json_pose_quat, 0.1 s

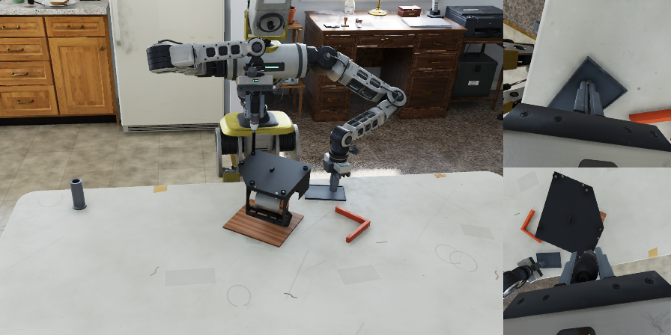R 344 -86 342, 32 -1 -95, -4 -100 0, 30. L 306 223 15, 1 -4 -100, 97 25 0, 2. Base. Camera 1886 -377 1037, -85 16 -49, 17 99 3
{"right": {"position": [0.344, -0.086, 0.342], "rotation": [0.004, 0.986, -0.021, 0.163], "gripper": 0.030}, "left": {"position": [0.306, 0.223, 0.015], "rotation": [0.016, 0.612, 0.790, -0.010], "gripper": 0.002}, "base": [0.000, 0.000, 0.000]}

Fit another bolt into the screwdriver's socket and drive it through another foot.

{"right": {"position": [0.347, -0.082, 0.342], "rotation": [0.002, 0.986, -0.021, 0.164], "gripper": 0.000}, "left": {"position": [0.306, 0.224, 0.013], "rotation": [0.017, 0.612, 0.791, -0.010], "gripper": 0.000}}
